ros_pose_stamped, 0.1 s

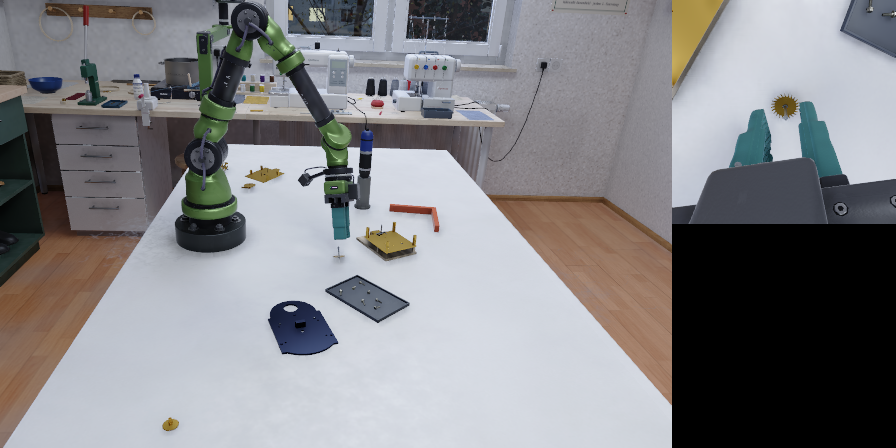R 316 -88 57, 9 -35 -93, -30 -90 31, 26. Camera 222 -1189 571, 7 91 -41, 100 -5 4
pose: {position: {x: 0.3162, y: -0.0883, z: 0.0574}, orientation: {x: 0.973, y: -0.143, z: 0.068, w: 0.168}}
gripper: {position: 0.0261}

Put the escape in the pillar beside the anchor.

pose: {position: {x: 0.3163, y: -0.0882, z: 0.0564}, orientation: {x: 0.973, y: -0.138, z: 0.066, w: 0.170}}
gripper: {position: 0.0211}
